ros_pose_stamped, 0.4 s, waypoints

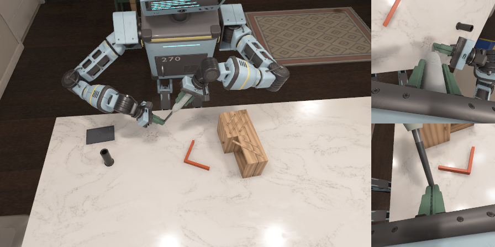R 397 -119 167, 0 74 -68, 100 1 0, 1. L 397 -18 303, 1 -54 -84, 1 -84 54, 32. Base. Camera 1159 -60 1166, -60 4 -80, 8 100 -1
right_pose: {position: {x: 0.3969, y: -0.1185, z: 0.1667}, orientation: {x: -0.645, y: -0.650, z: -0.284, w: 0.283}}
right_gripper: {position: 0.0013}
left_pose: {position: {x: 0.3965, y: -0.0181, z: 0.3029}, orientation: {x: 0.959, y: 0.005, z: 0.003, w: 0.283}}
left_gripper: {position: 0.0324}
base: {forward: 0.0000, left: 0.0000, turn_left: 0.000}

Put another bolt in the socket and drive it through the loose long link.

right_pose: {position: {x: 0.3968, y: -0.1185, z: 0.1668}, orientation: {x: -0.645, y: -0.650, z: -0.285, w: 0.283}}
right_gripper: {position: 0.0157}
left_pose: {position: {x: 0.3961, y: -0.0180, z: 0.3041}, orientation: {x: 0.959, y: 0.004, z: 0.002, w: 0.284}}
left_gripper: {position: 0.0012}
base: {forward: -0.0001, left: -0.0001, turn_left: 0.000}
